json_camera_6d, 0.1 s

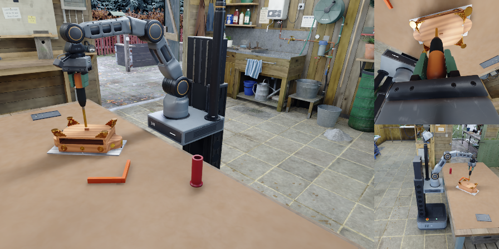R -426 -163 986, -2 92 40, -100 -3 1, 34. Base. Camera 549, 3 -92 -39
{"arm": {"position": [-0.426, -0.163, 0.986], "rotation": [-0.024, 0.396, -0.918, -0.999, -0.032, 0.013], "gripper": 0.034}, "base": [0.000, 0.000, 0.000]}

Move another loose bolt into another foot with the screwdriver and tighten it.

{"arm": {"position": [-0.440, -0.166, 0.988], "rotation": [-0.405, 0.353, -0.843, -0.914, -0.176, 0.365], "gripper": 0.020}, "base": [0.000, 0.000, 0.001]}
